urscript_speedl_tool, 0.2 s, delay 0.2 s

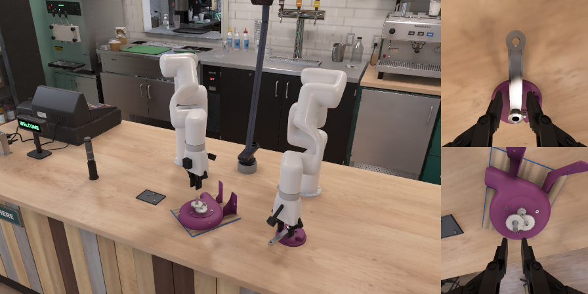R -95 795 1289, -1 100 -4, 73 -2 -68, 22. L 250 894 1120, 0 100 0, -69 0 72, 40. Camera 962, 0 44 90, 100 0 0

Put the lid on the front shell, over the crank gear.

speedl(in_tool([0.000, 0.000, 0.000, 0.00, 0.00, 0.00]), a=5) # right
rq_move(192) # right
speedl(in_tool([0.000, 0.000, 0.000, 0.00, 0.00, 0.00]), a=5) # left
rq_move(142) # left
